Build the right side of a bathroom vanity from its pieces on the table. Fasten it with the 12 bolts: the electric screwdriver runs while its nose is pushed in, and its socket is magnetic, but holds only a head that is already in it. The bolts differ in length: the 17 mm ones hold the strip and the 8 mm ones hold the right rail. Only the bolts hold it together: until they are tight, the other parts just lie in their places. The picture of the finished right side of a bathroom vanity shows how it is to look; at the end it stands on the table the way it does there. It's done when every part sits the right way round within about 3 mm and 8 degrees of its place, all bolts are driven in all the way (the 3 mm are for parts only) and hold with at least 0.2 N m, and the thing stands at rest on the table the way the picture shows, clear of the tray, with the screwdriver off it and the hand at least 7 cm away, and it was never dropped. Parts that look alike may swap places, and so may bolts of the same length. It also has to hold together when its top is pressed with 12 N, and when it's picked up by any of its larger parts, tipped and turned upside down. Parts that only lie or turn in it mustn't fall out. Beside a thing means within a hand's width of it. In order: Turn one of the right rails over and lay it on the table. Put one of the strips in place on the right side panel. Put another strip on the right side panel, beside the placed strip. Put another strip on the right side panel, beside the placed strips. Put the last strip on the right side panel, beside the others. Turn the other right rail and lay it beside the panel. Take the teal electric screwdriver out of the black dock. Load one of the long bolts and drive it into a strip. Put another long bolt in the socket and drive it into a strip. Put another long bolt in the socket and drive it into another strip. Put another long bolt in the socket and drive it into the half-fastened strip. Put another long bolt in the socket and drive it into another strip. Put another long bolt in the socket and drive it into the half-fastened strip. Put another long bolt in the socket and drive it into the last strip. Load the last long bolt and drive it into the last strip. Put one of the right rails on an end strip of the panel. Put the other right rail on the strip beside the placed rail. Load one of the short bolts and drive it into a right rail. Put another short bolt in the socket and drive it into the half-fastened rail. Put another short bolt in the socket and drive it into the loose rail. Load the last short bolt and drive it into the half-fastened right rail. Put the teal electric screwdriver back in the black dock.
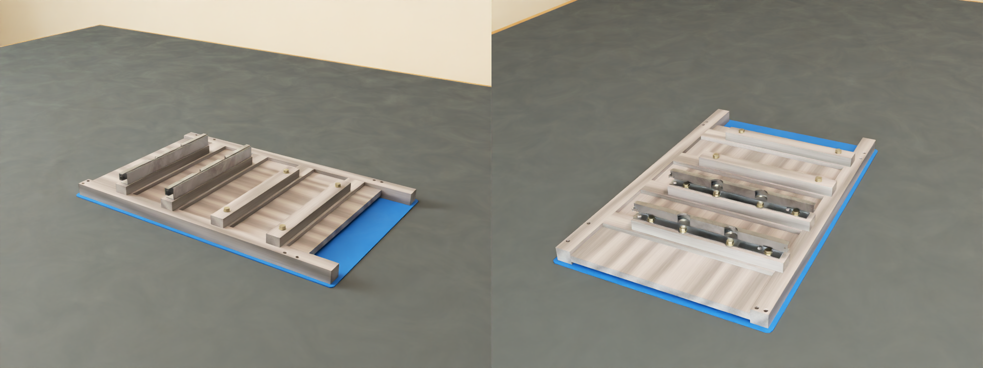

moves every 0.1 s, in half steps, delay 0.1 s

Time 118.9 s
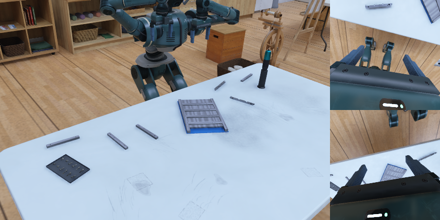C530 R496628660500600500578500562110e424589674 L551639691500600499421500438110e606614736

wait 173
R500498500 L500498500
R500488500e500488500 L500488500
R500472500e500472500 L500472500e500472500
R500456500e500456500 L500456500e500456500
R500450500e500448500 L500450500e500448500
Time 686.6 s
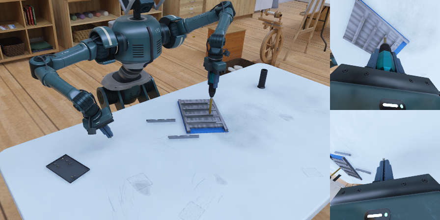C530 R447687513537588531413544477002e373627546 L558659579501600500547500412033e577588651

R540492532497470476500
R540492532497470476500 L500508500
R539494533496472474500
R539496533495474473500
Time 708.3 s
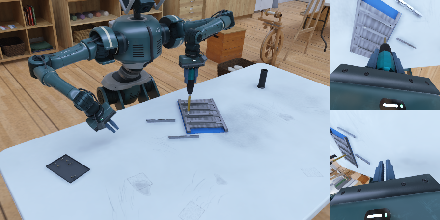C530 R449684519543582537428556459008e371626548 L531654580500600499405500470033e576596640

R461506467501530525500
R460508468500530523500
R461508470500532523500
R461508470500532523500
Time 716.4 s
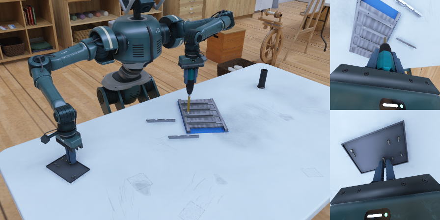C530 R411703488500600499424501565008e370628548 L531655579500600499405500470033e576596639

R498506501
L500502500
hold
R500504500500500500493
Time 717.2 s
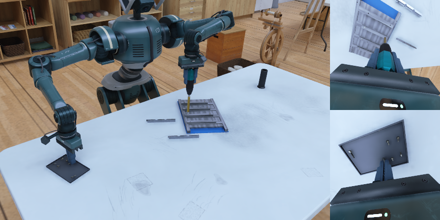C530 R411704488500600499425500566001e371628548 L531655580500600499405500470033e576596639

hold
hold
hold
hold
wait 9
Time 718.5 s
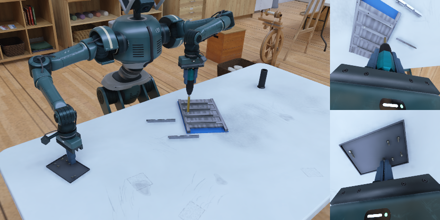C530 R411704488500600499425501566001e371628548 L531655580500600499405500470033e576596639

hold
L500498500
L502496499
hold
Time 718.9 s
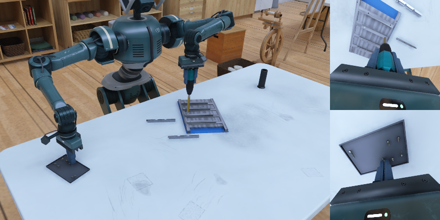C530 R411704488500600499425500566001e371628548 L531655580500600499405500470033e576596639

L501496497
L499498498
L499502498
hold
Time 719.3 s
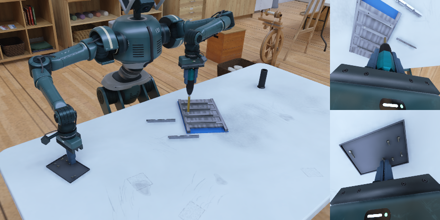C530 R411704488500600499425501566001e371628548 L531655580500600500405500470033e576596639

hold
L500498500
hold
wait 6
L499502498
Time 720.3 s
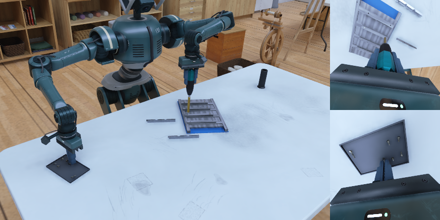C530 R411704488500600499425501566002e371628548 L531656580500600499405500470033e576597639

L499506498
L500508500
L499506503
L498504501
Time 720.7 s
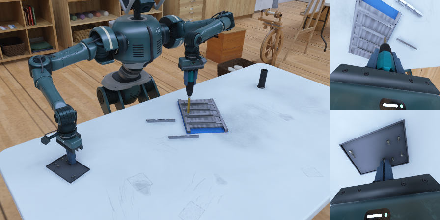C530 R411704488500600499425501566002e371628548 L531657579500600499405500470033e576597639

L500502500
L499500503
hold
L501500497
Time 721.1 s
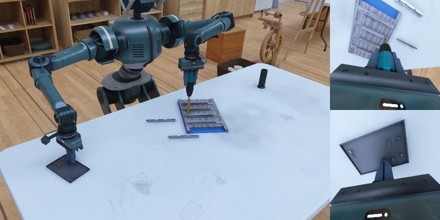C530 R411704488500600499425501566002e371628548 L531658580501600499405500470033e577598639

L500502493
L499500494
L497500499
L501500502
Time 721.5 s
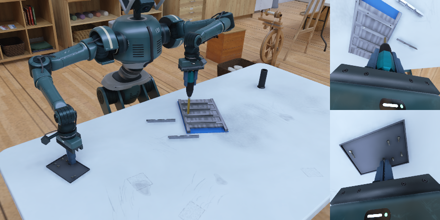C530 R411704488500600499425501566002e371628548 L531658579501600500405501470033e576598638

L505500501
L503500501
L497498499
hold
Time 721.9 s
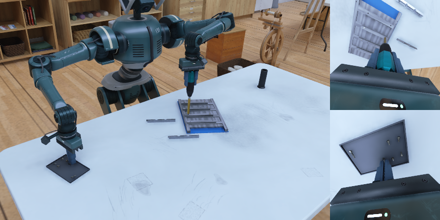C530 R411704488500600499425501566002e371628548 L531658579500600499405500470033e577598639

hold
hold
hold
hold
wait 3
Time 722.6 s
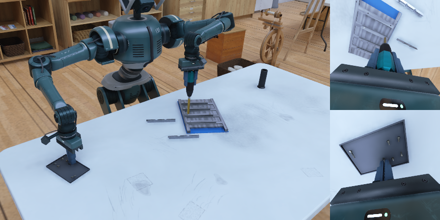C530 R411704488500600499425501566002e371628548 L531658579501600499405500470033e576598639

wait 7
R500496500 L500500500
R500486500 L500504500
R503466501502498499500 L500506500
R505448504502494499500 L501510502
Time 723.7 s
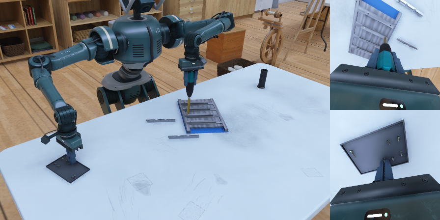C530 R411703488500600499424501565002e370627548 L531658579501600500405500470033e576598639

R513450511504486495500 L500510500
R526466519506478491500
R534480526509472488500 L500508500
R538488528508466486500
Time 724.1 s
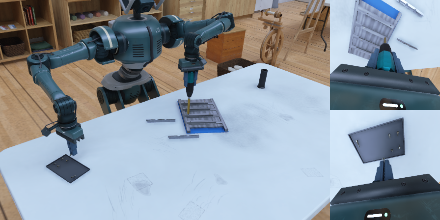C530 R414694490504600502419502558002e369626549 L531658579501600499405500470033e577598639

R539490530510466485500
R540492532510466485500
R541492534507466484500
R543492532506466482500
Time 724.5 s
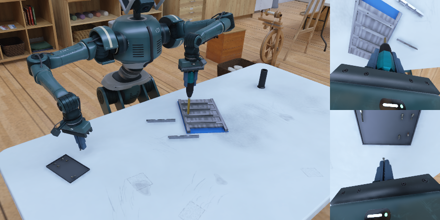C530 R422691497513599511407508536002e369626549 L531659579501600499405500470033e577598639

R543492532505466481500 L500508500
R540492532505466481500
R539490530505468481500
R539490530504468479500
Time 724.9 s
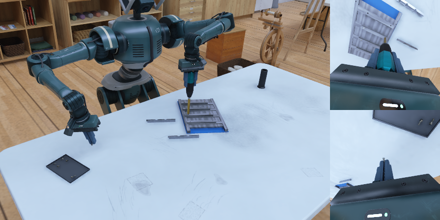C530 R432689505523595519403521509002e369626549 L531659579501600499405500470033e577598639

R540490532501468478500
R540490532501468478500 L500508500
R540492532501468478500
R540494532500468477500
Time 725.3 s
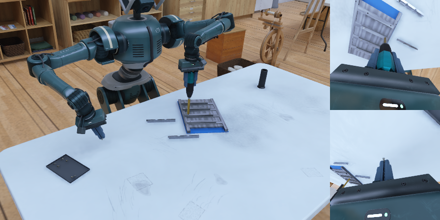C530 R439687511531591526407535490002e370626549 L531659579501600499405500470033e577598639

R539494530500470477500
R539492530497470476500e504496495
R539494530497470476500 L500508500
R539494530496472474500
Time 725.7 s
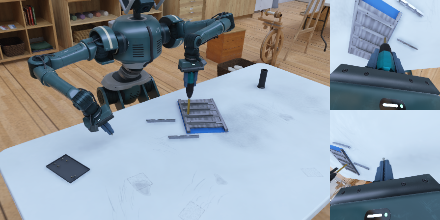C530 R447686518539586533419549469002e371627548 L531659579501600499405500470033e577598638

R539498533496472474500
R540496532496472474500
R541494534495474473500 L501508502
R540494532495474473500
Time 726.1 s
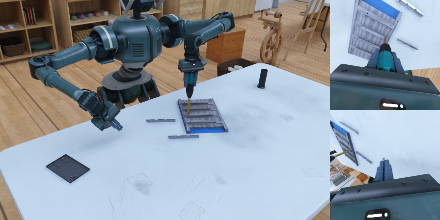C530 R456685525547579540438562451002e372628547 L531659579501600499405500470033e577598638

R540496532494474471500
R541496529492476472500
R539494530492476472500
R539494530491476470500e511504491
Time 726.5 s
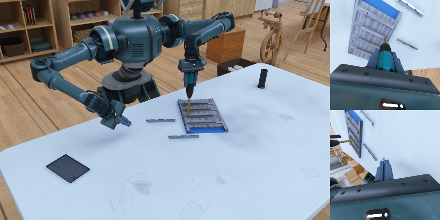C530 R464684531554570546462569439002e374630546 L531659580500600499405500470033e577598639

R541496529491478470500
R541494529491480470500 L500508500
R537496531490480468500
R539498530490480468500
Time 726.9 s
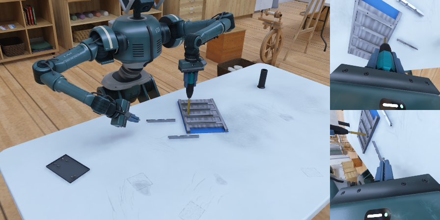C530 R474682539561560552492570429002e377632544 L531660579500600499405500470033e577599639

R539498530490480468500
R539498530488482468500
R539498530488484468500
R538498528488484468500 L498508501
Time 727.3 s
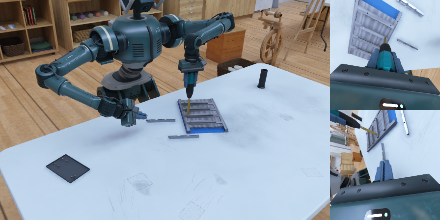C530 R481682544565550556516564425002e379635543 L531660579500600499405500470033e577599639

R536500529489484467500
R536500529488486465500e516520492
R537500531487488466500 Le498500501
R537500531487488466500
